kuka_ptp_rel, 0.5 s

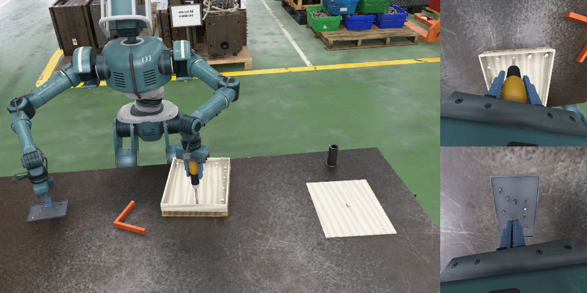R joints 65 51 -82 76 -103 76 98, 513 -348 43, 0 0 -100, -95 -31 0, 2. L joints 83 34 -83 69 -97 91 10, 575 234 178, 1 0 -100, -42 -91 0, 36. Torso joints 398. Base. Camera 1708 281 1035, -84 4 -55, 7 100 -4

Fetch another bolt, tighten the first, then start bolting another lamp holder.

R: GRIP(0.0)
L: GRIP(0.2)
